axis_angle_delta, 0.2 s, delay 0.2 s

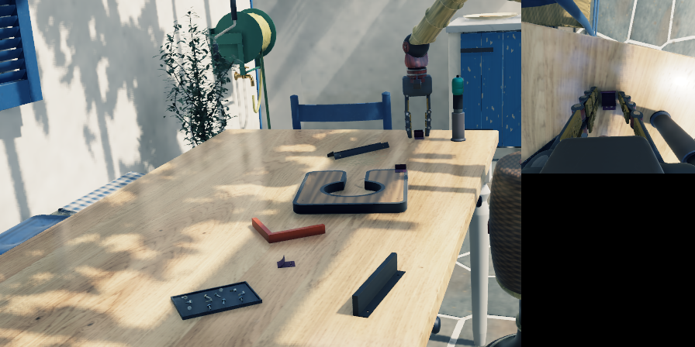R 463 -411 23, 0 0 -100, -97 -23 0, 42. Base. Camera 6 2071 591, 37 -89 -26, -93 -36 -8

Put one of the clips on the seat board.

position: 0.0 0.0 0.0; rotation: -0.28 -0.86 0.43 0.4; gripper: 0.0
base: 0.0 0.0 0.0
